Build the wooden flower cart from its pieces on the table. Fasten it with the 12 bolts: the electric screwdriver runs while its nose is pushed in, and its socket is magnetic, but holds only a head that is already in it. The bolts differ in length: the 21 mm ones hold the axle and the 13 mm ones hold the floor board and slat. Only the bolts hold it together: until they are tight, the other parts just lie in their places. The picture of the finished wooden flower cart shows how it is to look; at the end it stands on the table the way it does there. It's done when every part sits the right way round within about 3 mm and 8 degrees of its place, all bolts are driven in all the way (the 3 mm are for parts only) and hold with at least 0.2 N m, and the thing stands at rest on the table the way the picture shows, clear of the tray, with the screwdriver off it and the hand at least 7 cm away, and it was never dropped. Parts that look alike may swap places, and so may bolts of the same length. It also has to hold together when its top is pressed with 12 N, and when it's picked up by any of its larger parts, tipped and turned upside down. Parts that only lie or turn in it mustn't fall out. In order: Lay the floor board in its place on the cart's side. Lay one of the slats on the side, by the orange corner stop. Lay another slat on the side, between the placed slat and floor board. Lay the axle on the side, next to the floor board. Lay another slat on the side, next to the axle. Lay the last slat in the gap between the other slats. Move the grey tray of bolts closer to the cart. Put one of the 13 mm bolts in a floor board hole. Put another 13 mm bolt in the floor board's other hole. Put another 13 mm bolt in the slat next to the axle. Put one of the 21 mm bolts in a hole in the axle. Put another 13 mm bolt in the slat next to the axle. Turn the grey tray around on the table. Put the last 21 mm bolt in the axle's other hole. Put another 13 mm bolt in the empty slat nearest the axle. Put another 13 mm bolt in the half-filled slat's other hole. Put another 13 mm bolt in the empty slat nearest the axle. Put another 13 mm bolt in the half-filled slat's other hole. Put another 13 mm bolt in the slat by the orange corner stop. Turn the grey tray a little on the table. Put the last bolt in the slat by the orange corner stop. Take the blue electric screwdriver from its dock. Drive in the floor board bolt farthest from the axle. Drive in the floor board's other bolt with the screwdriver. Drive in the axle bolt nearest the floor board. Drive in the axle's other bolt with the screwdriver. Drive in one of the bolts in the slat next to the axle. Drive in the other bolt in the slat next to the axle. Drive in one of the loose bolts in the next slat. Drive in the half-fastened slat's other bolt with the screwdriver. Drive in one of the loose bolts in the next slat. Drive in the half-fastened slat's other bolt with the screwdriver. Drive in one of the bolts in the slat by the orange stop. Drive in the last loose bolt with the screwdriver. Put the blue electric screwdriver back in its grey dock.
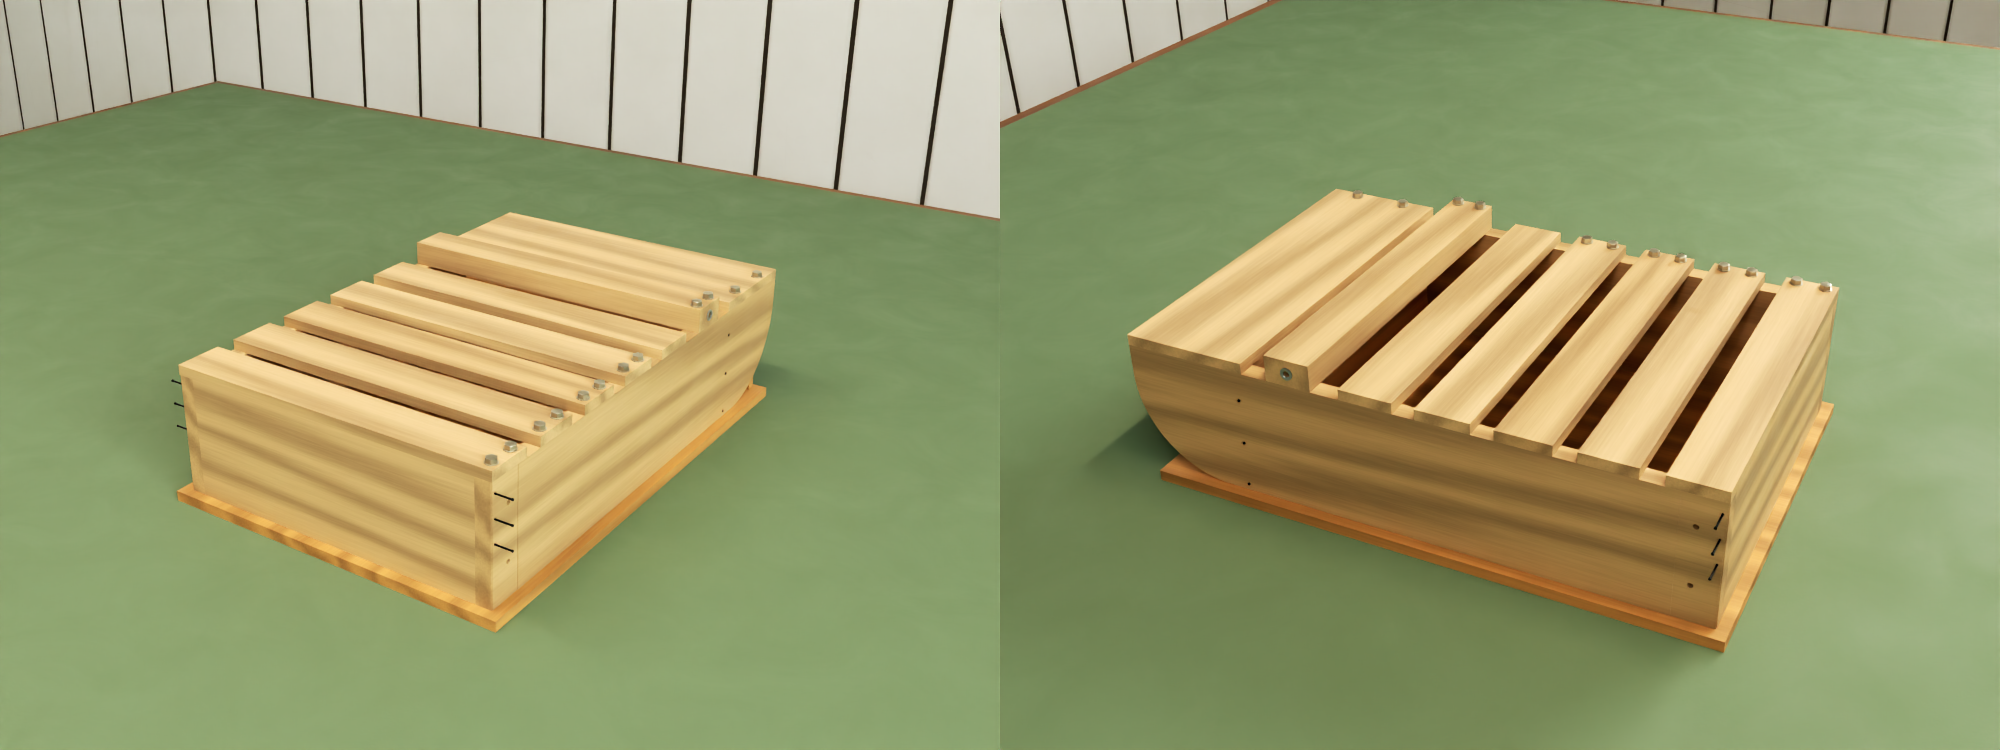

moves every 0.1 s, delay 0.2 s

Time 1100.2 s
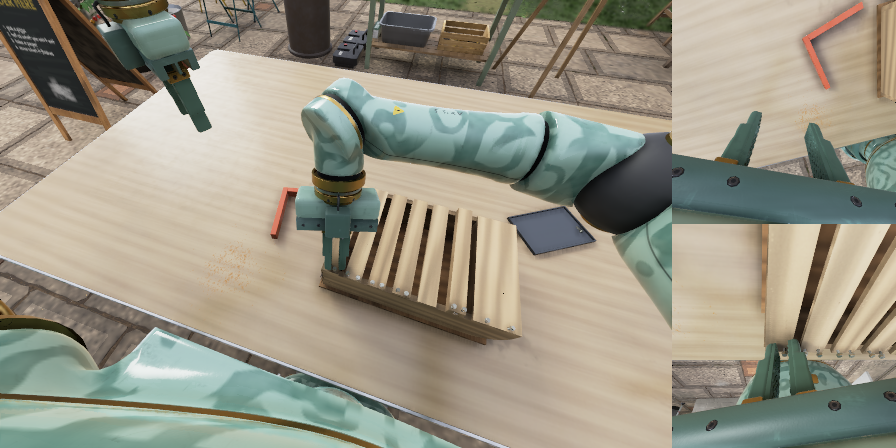C557 R499595290497591459600503499011e569542286 L446558334500600499567500425049e385513296 E518557

R502489500500499500500
R506489501501497501500
R513487502502495502500
R523485505503491504500
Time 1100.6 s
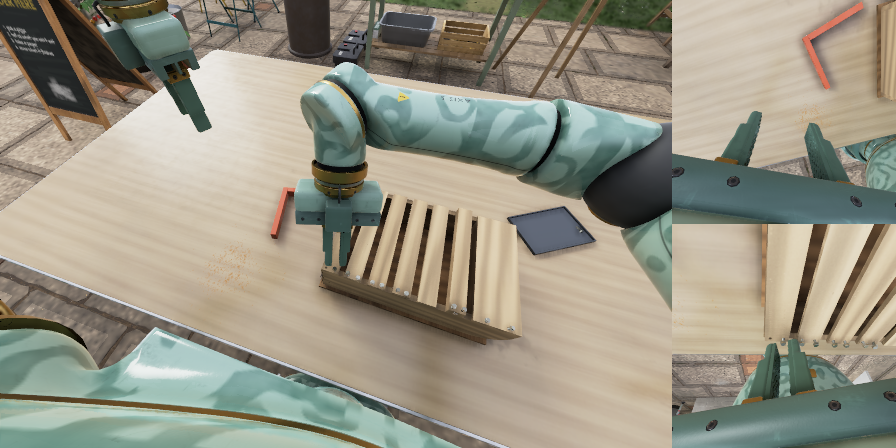C557 R500590290497591460600504500011e570539286 L446558334500600499567500425049e385513296 E518557

R533485508504486505500
R541486510504483506500
R547489512505482506500
R550492514505481506500
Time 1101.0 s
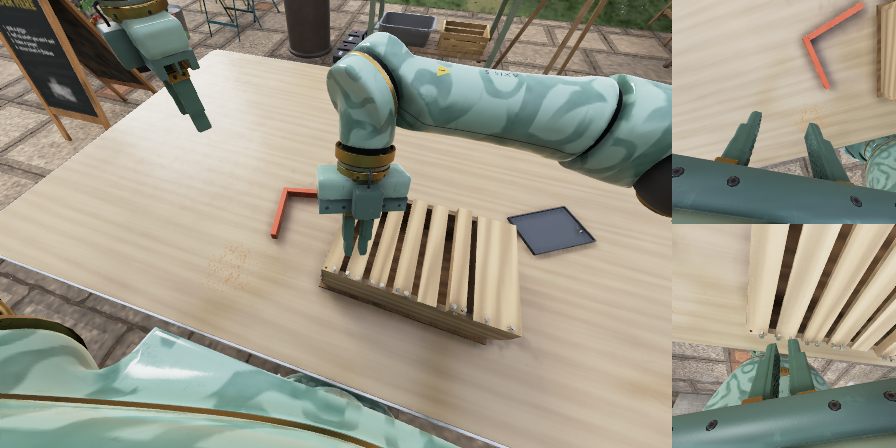C557 R511584293497593464598510517011e581532283 L446558334500600499567500425049e385513296 E518557

R551494514505480506500
R551495513505479506503
R550496513505479505500
R549498512506479504538
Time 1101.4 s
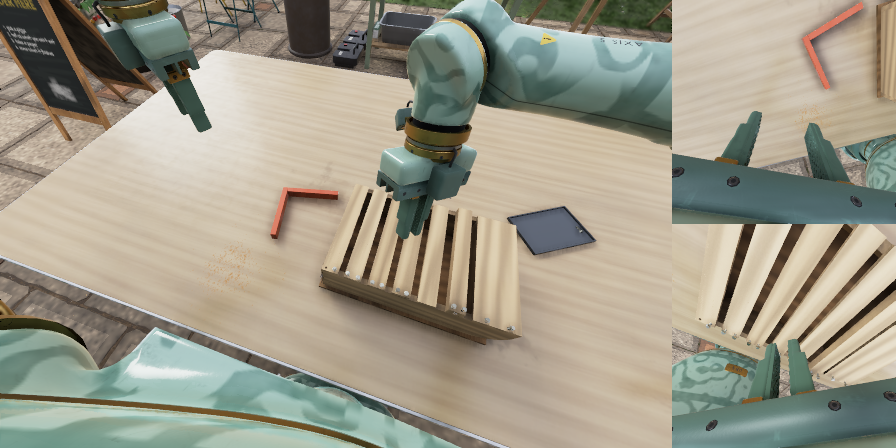C557 R532581299497595470588516545011e597526274 L446558334500600499567500425049e385513296 E518557

R549500512506479504500
R549503513505479504540
R549504513505480504540
R549506512505480503528
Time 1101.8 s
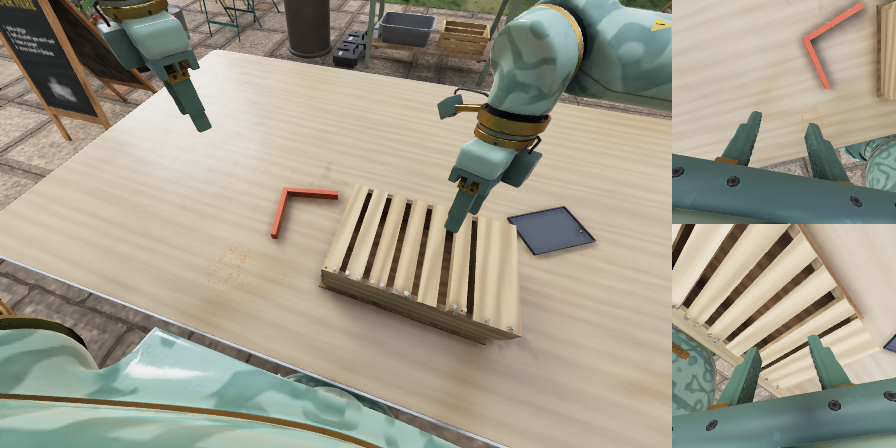C557 R554581304498597478568517571067e608522265 L446558334500600499567500425049e385513296 E518557

R549507511506479503500
R547509510506479502500
R546512509505479502500
R545514510505480502500
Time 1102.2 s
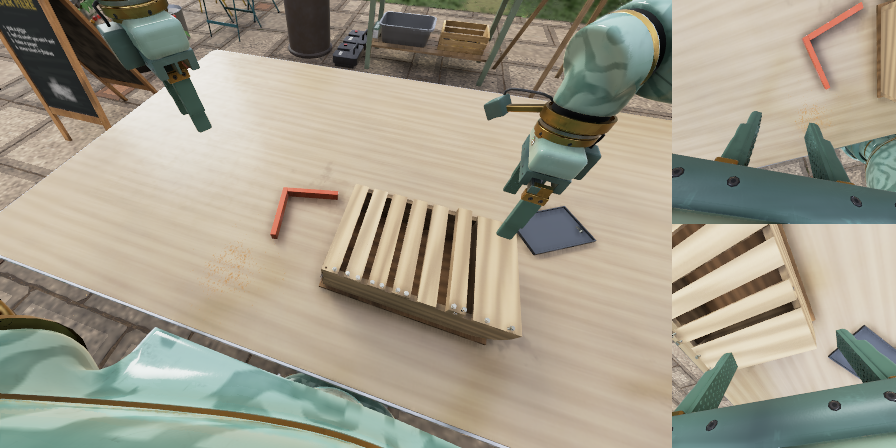C557 R575584309499599485542514590110e616522256 L446558334500600499567500425049e385513296 E518557

R545516512505480501500
R545518514505480500500
R545519514505480500500
R543521512505481500500
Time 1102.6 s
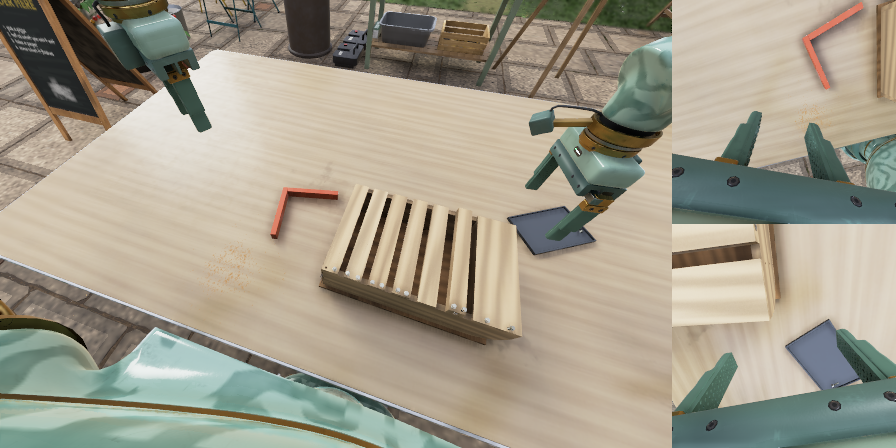C557 R595590314500600491513509599110e620525251 L446558334500600499567500425049e385513296 E518557

R540521510505483500500
R533520508504486500500
R523518506503490500500
R513516504502494500500
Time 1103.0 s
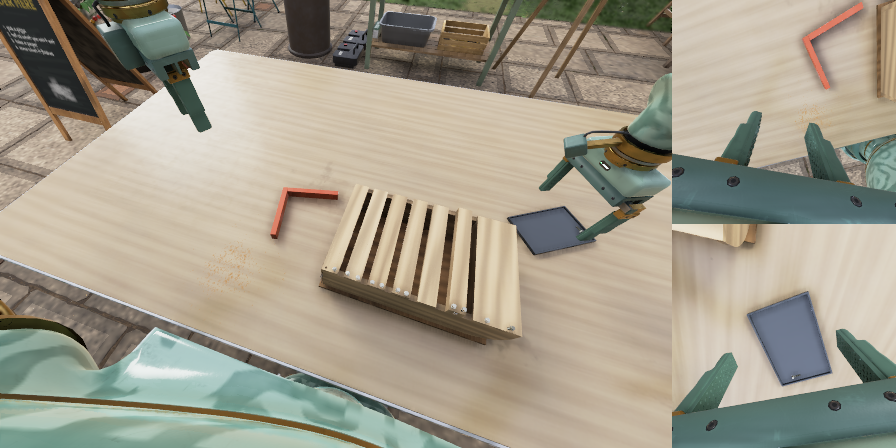C557 R613599319500600498486502599110e622530250 L446558334500600499567500425049e385513296 E518557

R505511502
R501507500
hold
hold
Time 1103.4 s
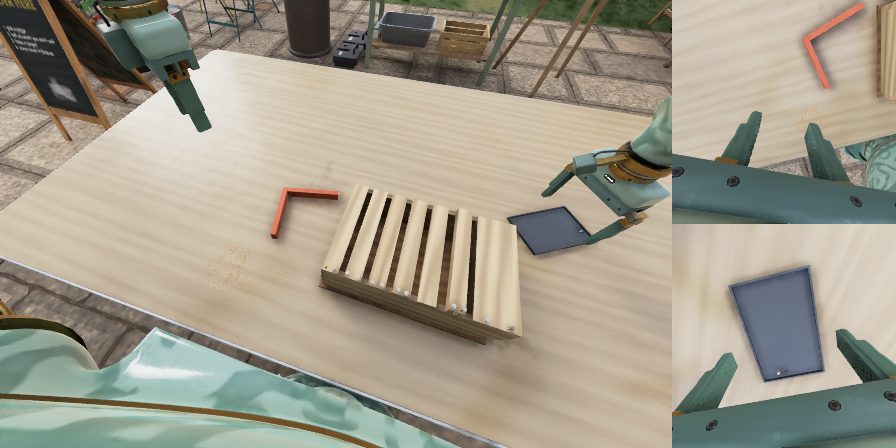C557 R618605320500600500478500598110e622533250 L446558334500600499567500425049e385513296 E518557

hold
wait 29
R500503500
R500507499
R500513499
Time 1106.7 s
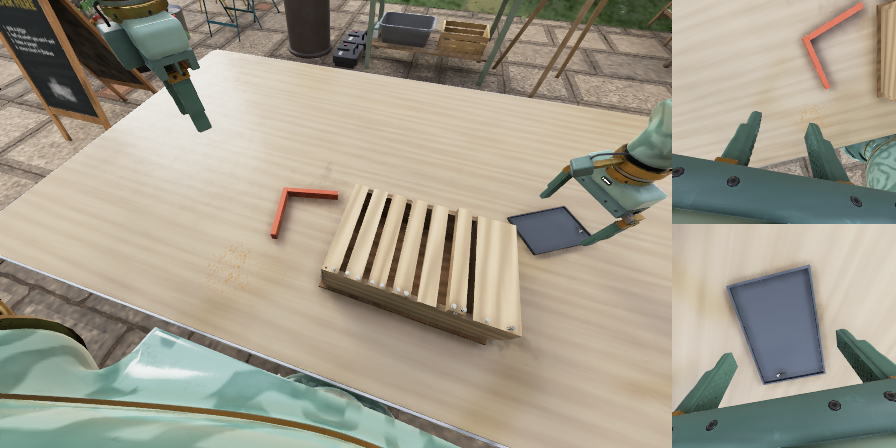C557 R618606320500600500479500598110e622534250 L446558334500600499567500425049e385513296 E518557

R500518499
R499517499
R500513499
R500508499
